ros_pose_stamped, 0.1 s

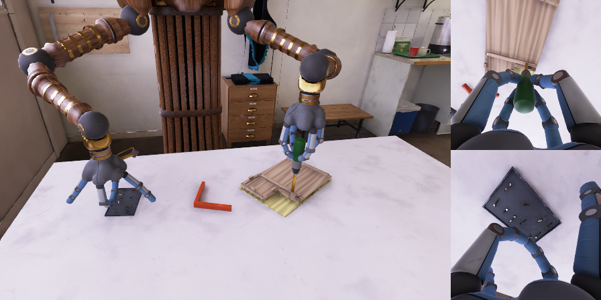R 688 -334 30, 0 1 -100, 99 -14 0, 0, tips 0 -7 162, 133 0 168, 0 8 162, -139 0 164. L 743 291 187, 0 -2 -100, -3 100 -2, 29, tips 0 26 178, 27 1 179, 3 -23 177, -22 0 177. Base. Camera 1467 -108 629, -86 18 -48, 19 98 1
right_pose: {position: {x: 0.6885, y: -0.3344, z: 0.0299}, orientation: {x: -0.756, y: -0.655, z: -0.002, w: 0.002}}
right_gripper: {position: 0.0000}
right_thumb: {thumb_x: 0.0000, thumb_y: -0.0070, thumb_z: 0.1623}
right_index: {index_x: 0.1332, index_y: -0.0002, index_z: 0.1676}
right_middle: {middle_x: 0.0003, middle_y: 0.0075, middle_z: 0.1623}
right_ring: {ring_x: -0.1385, ring_y: -0.0001, ring_z: 0.1641}
left_pose: {position: {x: 0.7431, y: 0.2914, z: 0.1875}, orientation: {x: -0.014, y: 1.000, z: -0.011, w: 0.001}}
left_gripper: {position: 0.0295}
left_thumb: {thumb_x: 0.0000, thumb_y: 0.0256, thumb_z: 0.1779}
left_index: {index_x: 0.0272, index_y: 0.0013, index_z: 0.1785}
left_middle: {middle_x: 0.0031, middle_y: -0.0235, middle_z: 0.1775}
left_ring: {ring_x: -0.0218, ring_y: -0.0002, ring_z: 0.1767}
base: {forward: 0.0000, left: 0.0000, turn_left: 0.000}

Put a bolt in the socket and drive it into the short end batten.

right_pose: {position: {x: 0.6886, y: -0.3342, z: 0.0295}, orientation: {x: -0.756, y: -0.655, z: -0.002, w: 0.002}}
right_thumb: {thumb_x: 0.0000, thumb_y: -0.0060, thumb_z: 0.1615}
right_index: {index_x: 0.1328, index_y: -0.0002, index_z: 0.1678}
right_middle: {middle_x: 0.0003, middle_y: 0.0053, middle_z: 0.1605}
right_ring: {ring_x: -0.1388, ring_y: -0.0001, ring_z: 0.1640}
left_pose: {position: {x: 0.7427, y: 0.2911, z: 0.1824}, orientation: {x: -0.015, y: 1.000, z: -0.011, w: 0.001}}
left_gripper: {position: 0.0144}
left_thumb: {thumb_x: 0.0040, thumb_y: -0.0015, thumb_z: 0.1618}
left_index: {index_x: -0.0153, index_y: 0.0021, index_z: 0.1503}
left_middle: {middle_x: 0.0008, middle_y: 0.0147, middle_z: 0.1504}
left_ring: {ring_x: 0.0072, ring_y: 0.0007, ring_z: 0.1577}
base: {forward: 0.0000, left: 0.0001, turn_left: 0.000}
